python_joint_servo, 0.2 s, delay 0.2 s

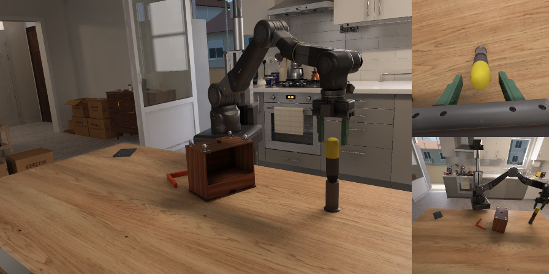R joints -56 61 38 0 81 76, 498 550 229, -1 0 -100, 34 94 0, 62. Torso joints 495. Base. Camera 1569 683 503, -86 -45 -23, -45 89 -7
arm.servo_j([-0.985, 1.072, 0.671, 0.002, 1.411, 1.335])
arm.gripper.move(0.062)
torso.move(0.495)
base.move(0.000, 0.000, 0.000)

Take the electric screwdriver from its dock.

arm.servo_j([-0.984, 1.121, 0.710, 0.003, 1.322, 1.333])
